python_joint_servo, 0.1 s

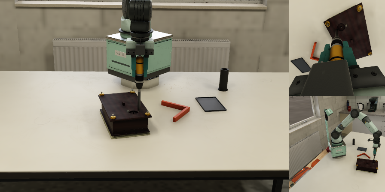R joints 32 38 -18 97 15 47 -11, 361 -391 231, 1 -1 -100, -71 -70 0, 30. Camera 1315 -1418 710, -62 69 -38, 74 68 2
arm.servo_j([0.567, 0.660, -0.308, 1.694, 0.253, 0.820, -0.191])
arm.gripper.move(0.030)

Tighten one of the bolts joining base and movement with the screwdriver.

arm.servo_j([0.570, 0.663, -0.307, 1.685, 0.254, 0.833, -0.191])
arm.gripper.move(0.000)
